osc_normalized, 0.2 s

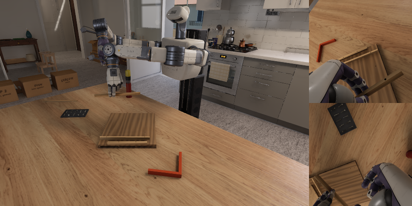R 603 -11 334, 9 87 -48, 0 -49 -87, 20, tips 17 22 107, 17 71 108, 6 44 74, -10 40 66, -21 39 59. L 642 140 193, -4 -25 -97, -30 -92 25, 2, tips 15 -38 124, 24 -55 125, 7 -55 125, -10 -43 56, -22 -42 51. Base. Camera 963 996 564, -52 -74 -43, -82 57 1

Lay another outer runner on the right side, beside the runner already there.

[0.000, 0.000, 0.000, 0.000, 0.000, 0.000, 0.57, 0.000, 0.000, 0.000, 0.000, 0.000, 0.000, 0.000, 0.000, 0.000, 0.000, 0.000, 0.000, 0.000, 0.000, 0.000, -0.067, 0.102, -0.228, 0.133, -0.045, -0.149, 1.00, 0.000, 0.000, 0.000, 0.000, 0.000, 0.000, 0.000, 0.000, 0.000, 0.000, 0.000, 0.000, 0.000, 0.000, 0.000, 0.000, 0.000, 0.000]
